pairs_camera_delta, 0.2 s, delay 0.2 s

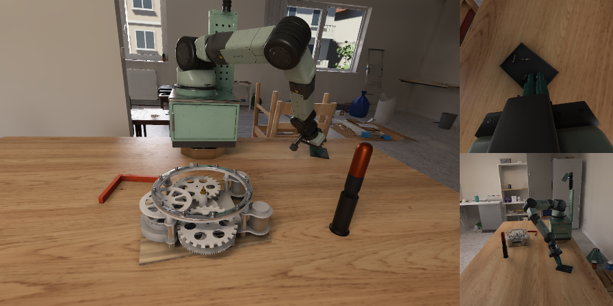R 386 -7 1019, 50 56 66, 57 36 -74, 6. Camera 1158, 6 -92 -40

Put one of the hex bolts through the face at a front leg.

position x=-3 y=-25 z=-16 rotation rx=+2.6 ry=+2.2 rz=+3.1 grip=-6
